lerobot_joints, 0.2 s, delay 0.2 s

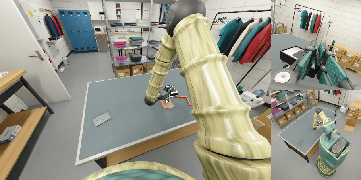R joints 131 2 4 122 -113 -92 -10, 685 -406 247, 40 -92 3, -92 -40 0, 6. Torso joints 609. Base. Head -9 38. Camera 135 -14 710, 78 -12 -62, -15 -99 0
{"j1.pos": 130.9, "j2.pos": 1.5, "j3.pos": 4.4, "j4.pos": 122.5, "j5.pos": -112.6, "j6.pos": -92.3, "j7.pos": -9.6, "grip.pos": 6, "t1.pos": 609.4, "forward.pos": 0.0, "left.pos": 0.0, "turn_left.pos": 0.0, "pan.pos": -8.9, "tilt.pos": 38.1}

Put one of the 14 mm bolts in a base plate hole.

{"j1.pos": 130.3, "j2.pos": 1.4, "j3.pos": 4.2, "j4.pos": 123.0, "j5.pos": -112.6, "j6.pos": -92.6, "j7.pos": -8.5, "grip.pos": 0, "t1.pos": 609.4, "forward.pos": 0.0, "left.pos": 0.0, "turn_left.pos": 0.0, "pan.pos": -8.9, "tilt.pos": 38.1}
